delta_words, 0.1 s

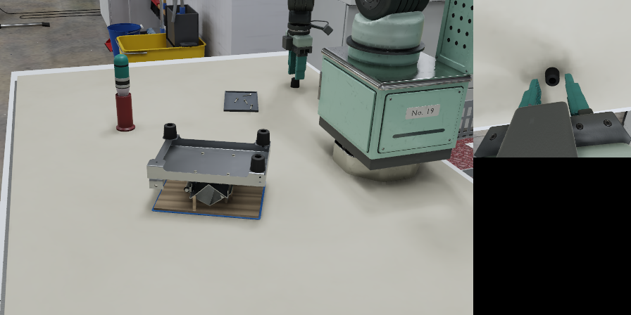R 192 547 1670, 0 100 1, -31 -1 95, 42. Camera 591, 1 45 89, 100 -2 0

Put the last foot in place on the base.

R left 1 down 14 away 1 tipaway 0
